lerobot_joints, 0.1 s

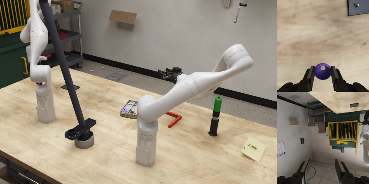R joints -54 58 -46 124 -83 53 -13, 511 -181 269, 41 91 0, -91 41 5, 51. L joints -40 37 26 109 -26 46 88, 290 655 71, 0 -11 -99, -12 -99 11, 34. Camera -912 -861 917, 77 46 -45, 52 -85 2
{"right_j1.pos": -53.9, "right_j2.pos": 58.3, "right_j3.pos": -46.2, "right_j4.pos": 124.5, "right_j5.pos": -83.1, "right_j6.pos": 52.6, "right_j7.pos": -12.8, "right_grip.pos": 59, "left_j1.pos": -39.7, "left_j2.pos": 36.5, "left_j3.pos": 25.7, "left_j4.pos": 109.5, "left_j5.pos": -25.5, "left_j6.pos": 45.5, "left_j7.pos": 87.6, "left_grip.pos": 40}

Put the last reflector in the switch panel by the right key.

{"right_j1.pos": -51.3, "right_j2.pos": 59.1, "right_j3.pos": -45.8, "right_j4.pos": 123.2, "right_j5.pos": -82.8, "right_j6.pos": 52.4, "right_j7.pos": -19.5, "right_grip.pos": 59, "left_j1.pos": -39.6, "left_j2.pos": 36.1, "left_j3.pos": 21.8, "left_j4.pos": 107.4, "left_j5.pos": -24.8, "left_j6.pos": 53.3, "left_j7.pos": 90.0, "left_grip.pos": 29}
